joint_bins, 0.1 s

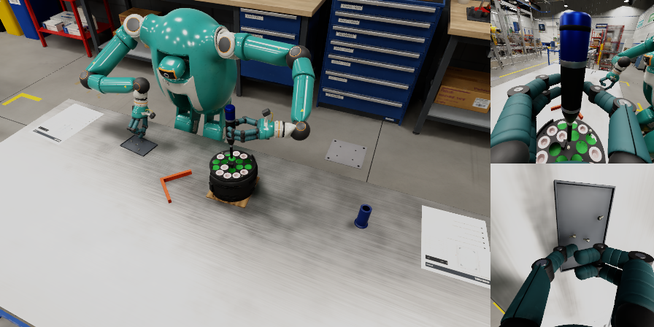R joints 56 41 -67 132 35 -102 95, 342 -96 32, 33 -2 -94, 94 -7 33, 0, tips 0 0 146, 12 11 108, -12 11 109. L joints 40 98 -59 74 22 86 151, 435 433 294, 35 -94 1, -94 -35 0, 28, tips 0 23 145, 12 -23 146, -12 -23 146. Torso joints 461. Base. Camera 1305 875 1007, -68 -31 -67, -41 91 -1

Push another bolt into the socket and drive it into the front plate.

127 125 126 132 126 123 132 0 128 128 128 128 128 128 128 128 128 128 128 128 128 128 128 128 27 128 128 128 128 128 128 128 128 128 128 128 128 128
